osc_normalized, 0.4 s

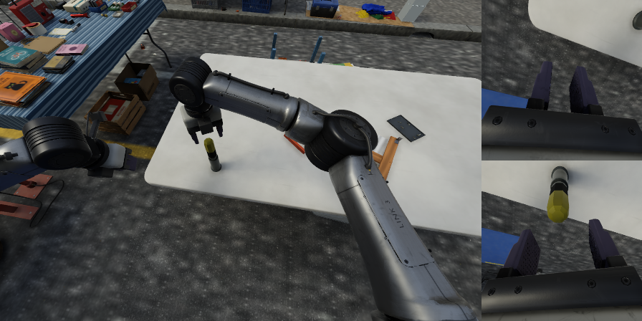R 527 102 251, 0 0 -100, 35 -94 0, 64. L 432 330 235, 25 0 -97, 0 -100 0, 26. Base. Head 0 62. Camera 224 0 646, 47 0 -88, 0 -100 0

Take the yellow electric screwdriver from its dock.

[0.000, 0.004, -0.062, 0.000, 0.000, 0.000, -0.36, 0.000, 0.000, 0.000, 0.000, 0.000, 0.000, 0.45, 0.000, 0.000, 0.000, 0.000, 0.000]
